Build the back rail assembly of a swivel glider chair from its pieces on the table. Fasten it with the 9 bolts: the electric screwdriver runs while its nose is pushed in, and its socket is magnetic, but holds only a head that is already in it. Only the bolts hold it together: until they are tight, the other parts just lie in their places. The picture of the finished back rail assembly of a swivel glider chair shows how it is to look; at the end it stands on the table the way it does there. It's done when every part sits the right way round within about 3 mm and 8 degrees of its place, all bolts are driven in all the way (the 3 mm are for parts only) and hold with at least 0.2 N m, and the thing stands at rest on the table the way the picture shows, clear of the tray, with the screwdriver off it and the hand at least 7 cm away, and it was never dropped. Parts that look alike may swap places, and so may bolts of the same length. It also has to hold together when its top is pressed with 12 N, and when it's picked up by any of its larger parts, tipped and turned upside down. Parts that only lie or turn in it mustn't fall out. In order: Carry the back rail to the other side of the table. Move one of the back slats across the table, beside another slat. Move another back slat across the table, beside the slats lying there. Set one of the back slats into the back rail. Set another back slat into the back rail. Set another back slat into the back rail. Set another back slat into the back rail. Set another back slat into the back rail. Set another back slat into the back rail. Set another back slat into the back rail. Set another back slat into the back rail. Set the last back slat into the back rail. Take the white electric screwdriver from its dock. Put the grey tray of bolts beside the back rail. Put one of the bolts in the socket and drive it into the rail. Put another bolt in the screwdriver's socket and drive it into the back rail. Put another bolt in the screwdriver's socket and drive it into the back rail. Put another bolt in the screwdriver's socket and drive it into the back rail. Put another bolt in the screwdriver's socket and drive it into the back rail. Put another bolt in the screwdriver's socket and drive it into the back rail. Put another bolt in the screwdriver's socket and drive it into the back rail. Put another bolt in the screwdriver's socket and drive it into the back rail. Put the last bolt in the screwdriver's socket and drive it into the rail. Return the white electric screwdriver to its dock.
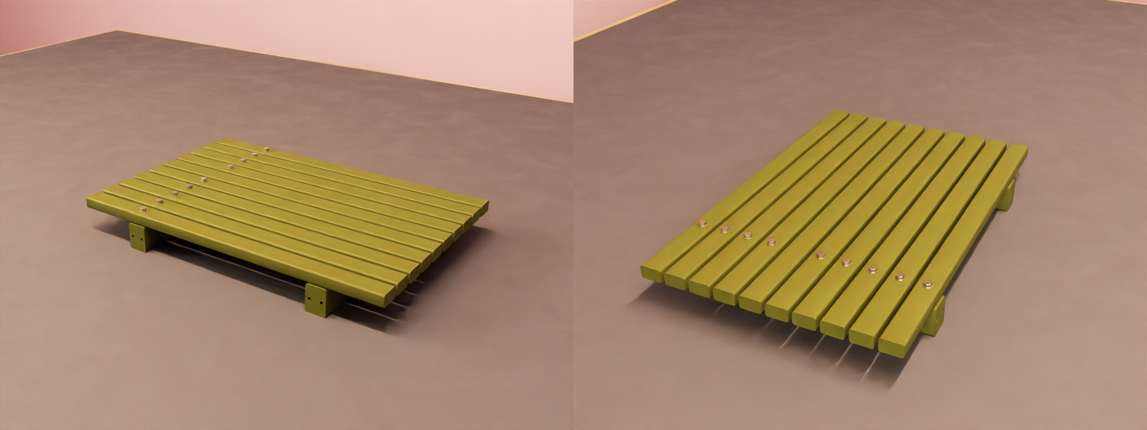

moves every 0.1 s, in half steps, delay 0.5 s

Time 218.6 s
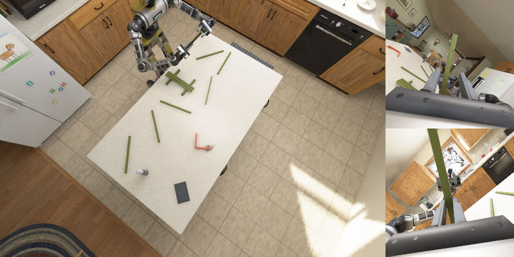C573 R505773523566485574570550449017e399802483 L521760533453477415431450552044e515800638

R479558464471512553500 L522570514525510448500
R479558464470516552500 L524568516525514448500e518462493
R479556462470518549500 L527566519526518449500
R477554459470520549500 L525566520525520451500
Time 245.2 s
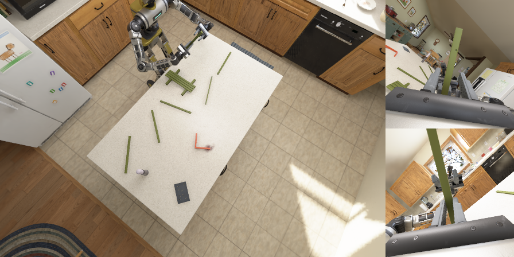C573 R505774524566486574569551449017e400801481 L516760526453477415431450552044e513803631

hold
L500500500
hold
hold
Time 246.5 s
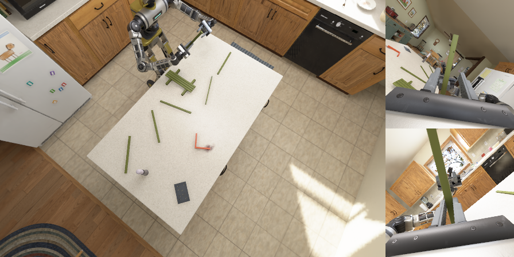C573 R505774524566485574569551449017e400801481 L521760532453477415431450552044e514802636

R479558467470514552500
R479558464470518552500
R479556464470520549500e516442490
R479552464470522549500
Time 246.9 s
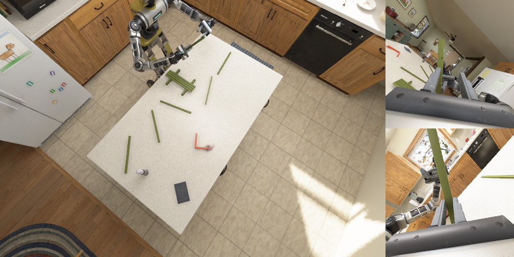C573 R503784519568521571548560436017e395784472 L521760532453477415431450552044e514802636

R479550464467524546500
R479550462464526543500
R478548460464528540500
R477546461463528539500
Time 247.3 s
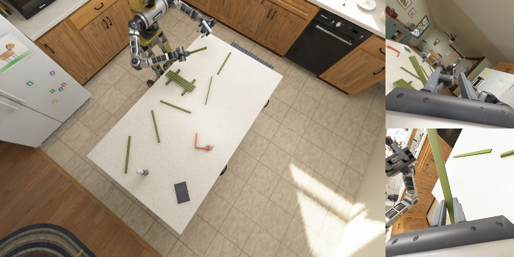C573 R499795513560556557521558421017e395774469 L521760532453477415431450552044e514802636

R477546461461528538500
R478548460460528536500
R478544460459530532500e558484519
R478540463456530529500
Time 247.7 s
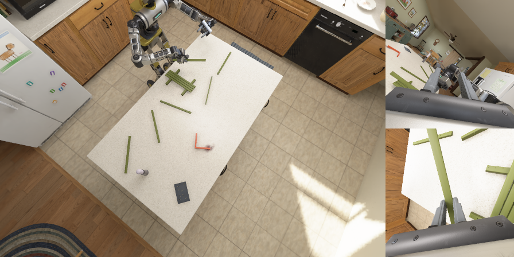C573 R494807504543586528488537408017e401765469 L521760532453477415431450552044e514801636

R479538467457528525500
R479540473461524523500
R483544483474516517500
R492544491490506507500
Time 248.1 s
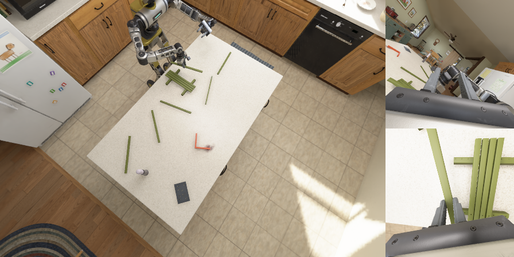C573 R489817495519598494462502408017e412761471 L521760532453477415431450552044e514801636

R496538496
R500530500500500500500
R501518501
hold
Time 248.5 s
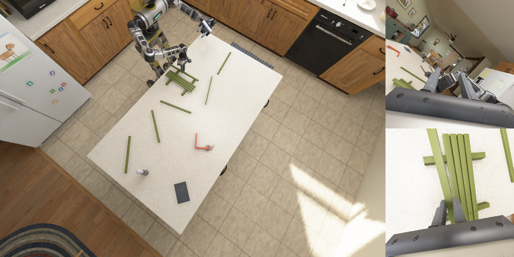C573 R484826488495592461447465423017e424761477 L521760532453477415431450552044e514802636

R500500500
hold
hold
hold
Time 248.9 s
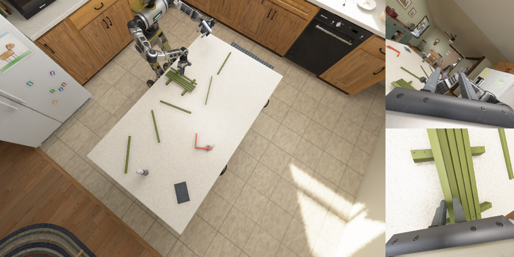C573 R483835486490590457446459427017e427765479 L521760532453477415431450552044e514802636

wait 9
R500502500
R500506497500498500500
R500508497
R499508499
hold
R500502500
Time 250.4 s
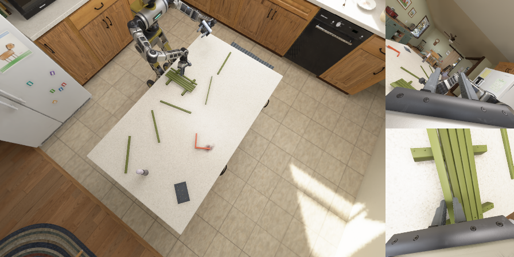C573 R483836487490590457446459427017e427766479 L521760532453477415431450552044e514802636

hold
hold
hold
hold
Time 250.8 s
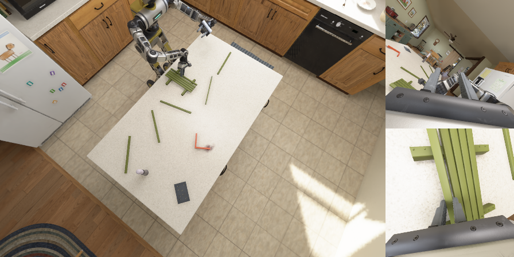C573 R483837486491590457446459426017e427766479 L521760532453477415431450552044e514802636

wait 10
R500502500500500500514
R500502500500500500510
hold
hold
hold
hold
R500496500500500500533
R498482507501500499500
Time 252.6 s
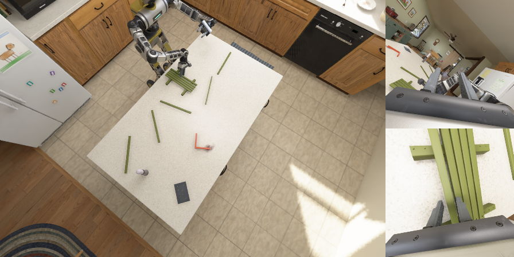C573 R483837486490590457446459426027e427766479 L521760532453477415431450552044e514802636

R498466516503500494500e494478494
R497462514509498480500
R494468508515496466500
R487472504516496462500 L499500499501500499500
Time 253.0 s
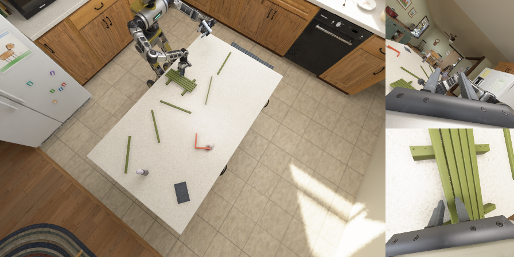C573 R483837486491590457446459426027e427766479 L521760532453477415431450552044e514802636

R487478504515496463500
R490482504512496469500
R491484503512498475500
R494486503510498482500
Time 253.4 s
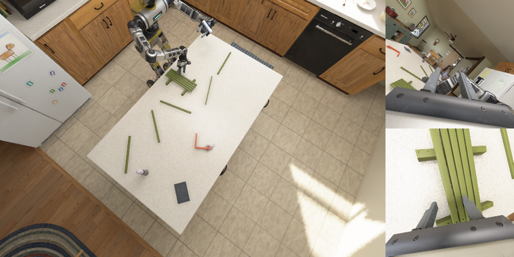C573 R483831489500592462444469424060e419762474 L521760532453477415431450552044e514802636

R494490503507498487500
hold
R497500500500500497500
hold
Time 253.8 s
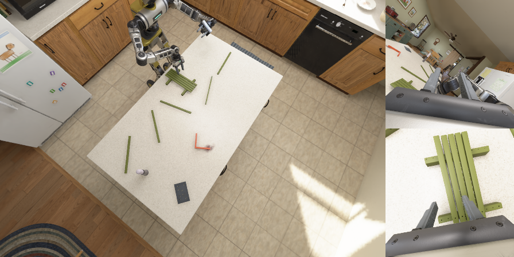C573 R480826489523593471441490420060e406763469 L521760532452478415431450552044e514802636

hold
hold
hold
hold
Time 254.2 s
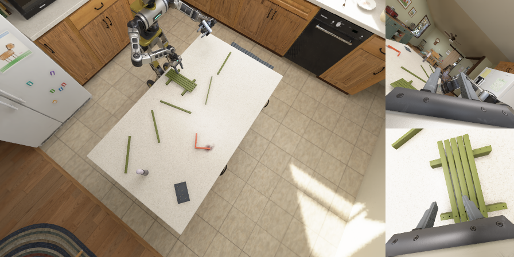C573 R479824490533591476441500419060e399763468 L521760532453478415431450552044e514802636

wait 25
R500500500501500501460
R506508494507500510460
R511520489515500524460
R514528486524500533480e548496509
R514528489528500537500 Le497498500
R514524492525500531500e552508516
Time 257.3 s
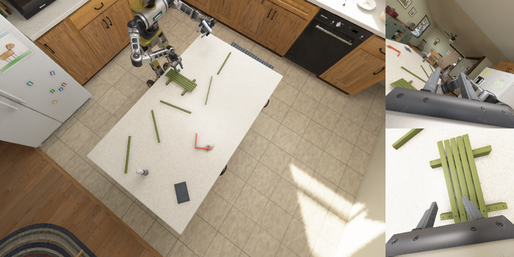C573 R479824490533591476441500419060e399763468 L521760532453478415431450552044e514802636

R513526493517500523500
R506530494510500513500
R503524497
R500516500
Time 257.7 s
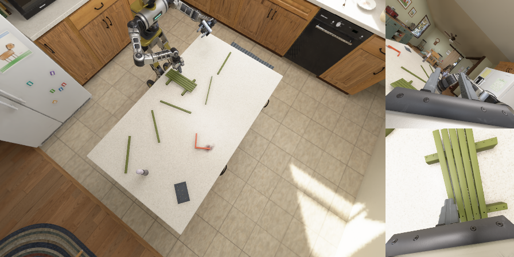C573 R481828488518597486441500419000e405763469 L521760532453478415431450552044e515802636

hold
hold
hold
hold
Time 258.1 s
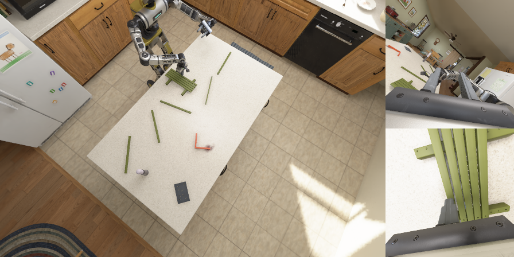C573 R483834486500600500441500419000e414765472 L521760532453478415431450552044e514801636

hold
R499502499
hold
R500504500
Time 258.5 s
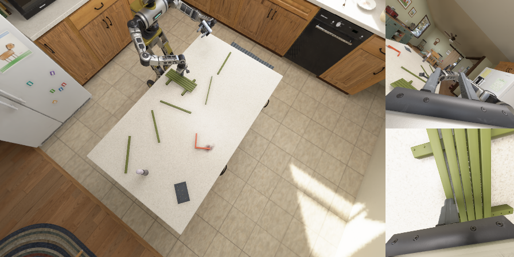C573 R483836486500600500441500419000e414766472 L521760532453478415431450552044e514801636

hold
hold
R500504500
hold
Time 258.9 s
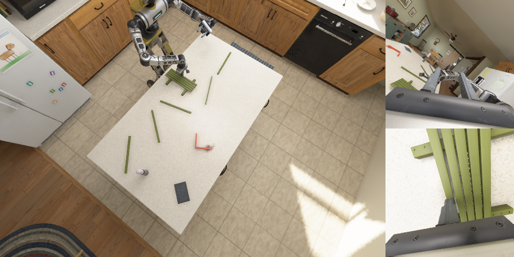C573 R483836486500600500441500419000e414766472 L521760532453478415431450552044e514801636

R499504499499502501500
hold
R499504499500500500500
hold
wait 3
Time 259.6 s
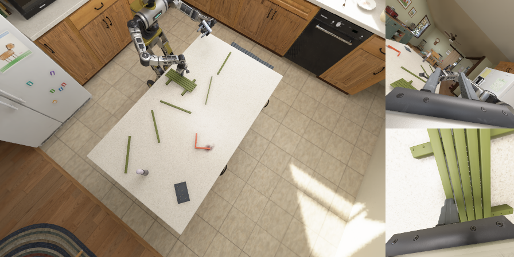C573 R483836486500600499440499420000e414766472 L521760532453478415431450552044e514801636

R499506499
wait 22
R499504499500500500540
R499490499499500499540
R497470500494500494540
R494460503488500484521
R490468507482500476500
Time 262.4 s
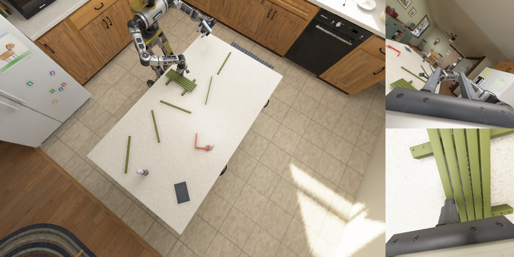C573 R483836486500600500441500420000e414767472 L521760532453478415431450552044e514801636

R486478511481500474500
R486480511481500474500 L500500500
R487482510483500477500
R489486508486500480500
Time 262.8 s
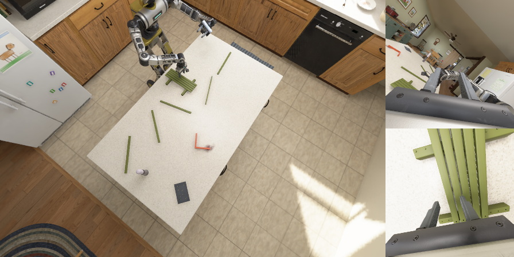C573 R483832486504600497441500420060e412765472 L521760532453478415431450552044e514801636

R494488506489500486500
R497492506493500490500
R497496503
R499500501499500499500
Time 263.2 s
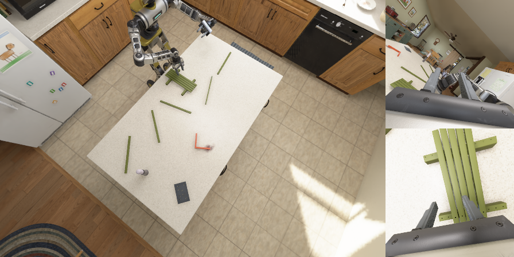C573 R480827488523596482441500420060e403763469 L521760532452478415431450552044e514801636

hold
R500500500
hold
hold
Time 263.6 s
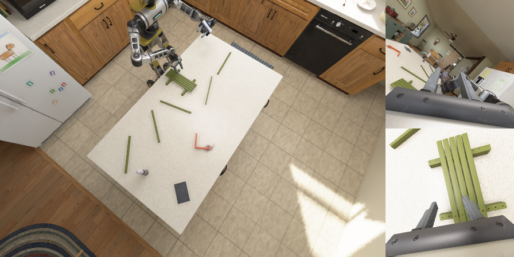C573 R478824490533591476440500420060e399763468 L521760532453478415431450552044e514801636

hold
hold
hold
hold
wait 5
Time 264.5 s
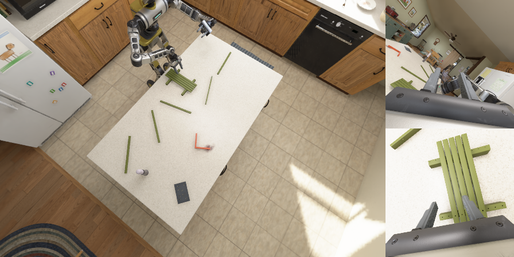C573 R478824490533591475440500420060e398763468 L521760532453478415431450552044e514801636

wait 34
L499500499 B500500497
R494500497 L497500494 B500500491
R486500491500504500500 L492500486500504500500 B500500483
R478500486500506500500e479492498 L486500477500506500500 B500500474
R473500484500508500500 L482500473500506500500e500498472 B500500466
R472502485500508500500e473496498 L481500474500508500500 B500500458
R473502487500506500500 L482502476500508500500 B500500451
R475498488500506500500 L481496477500506500500 B500500445
R473500493500506500500 L480500480500506500500 B500500439
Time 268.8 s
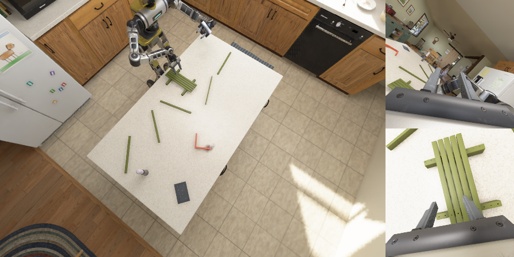C573 R474824487532591474437500422060e394763468 L518760528449478417433450554044e515801631

R476500493500506500500 L483500483500506500500 B500500434
R479500495500506500500 L483500486500504500500 B500500429
R480500497 L483500488500504500500 B500500425
R482500498500504500500 L485500490 B500500422
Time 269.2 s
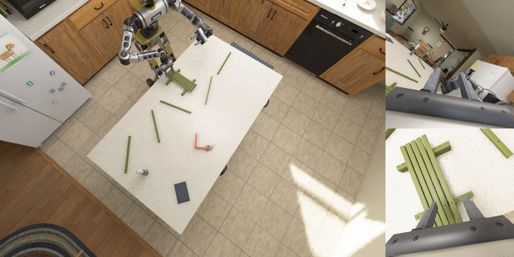C573 R454824477527591469425500434060e372762471 L505760509435477427444450566044e518801612

R486500500 L487500493500502500500 B500500420
R490500501500502500500 L490500496500502500500 B500500419
R493500501500502500500 L493500498 B500500419
B500500419
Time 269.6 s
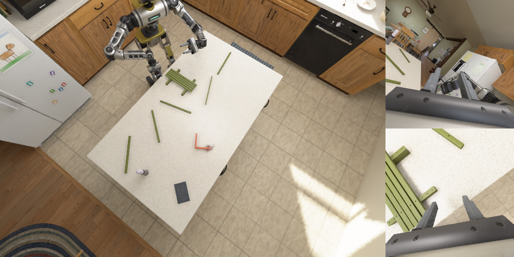C573 R425824470518591463411500455060e344762483 L482760489420477445461450578044e518800585

B500500421
R501500499 L503500500 B500500423
R506500497 L507500502 B500500426
R510500496500498500500 L511500500500498500500 B500500429
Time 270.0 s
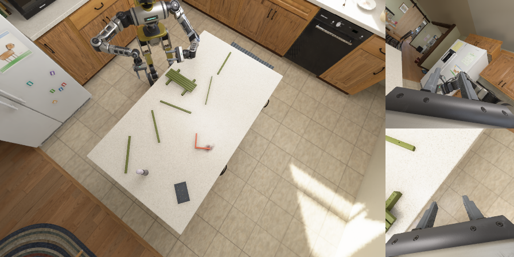C573 R387824471507591459401500483060e311762510 L447760472407477471486450586044e508800551

R511500495500496500500 L514500500500496500500 B500500434
R514500492500496500500 L517500500500496500500 B500500440
R519500490500496500500 L521500499500496500500 B500500446
R519500488500494500500 L523500498500494500500 B500500452
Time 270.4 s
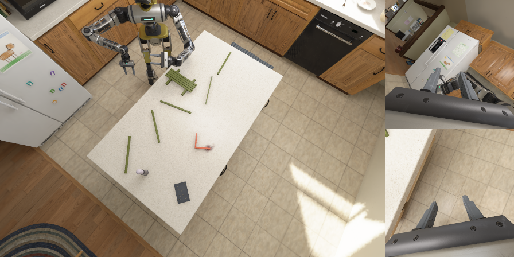C573 R359824480497591459400500508060e294762536 L417760467403477495507450586044e495800529

R520500486500494500500 L524500496500494500500 B500500459
R521500485500494500500 L527500496500494500500 B500500467
R523500483500494500500 L528500495500494500500e530500508 B500500475
R524500482500494500500e513496473 L531500495500494500500 B500500484
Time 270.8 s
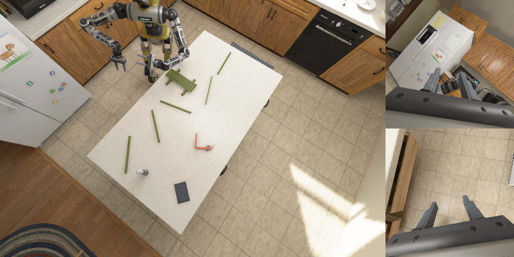C573 R340824491490591460403500525060e287762556 L395760468403477511522450584044e484801516

R526498481500492500500 L533500493500492500500 B500500492
R524498479500492500500 L533500493500492500500
R520500483500494500500 L526500495500494500500
R514500489500496500500 L517498497
